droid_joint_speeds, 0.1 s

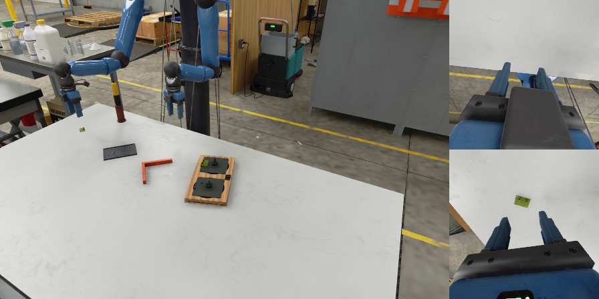R joints 7 23 79 0 -102 0, 569 -273 106, 0 0 -100, 12 99 0, 56. L joints -3 -11 123 0 -111 0, 361 200 124, 2 0 -100, -6 -100 0, 52. Torso joints 718. Base. Camera 1399 1047 791, -73 -40 -55, -49 87 1

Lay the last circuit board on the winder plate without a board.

[0.00, 0.01, -0.02, 0.00, 0.01, -0.08, 0.41, 0.00, 0.00, 0.00, 0.00, 0.00, 0.00, 0.45, 0.000, 0.000, 0.000, 0.00]
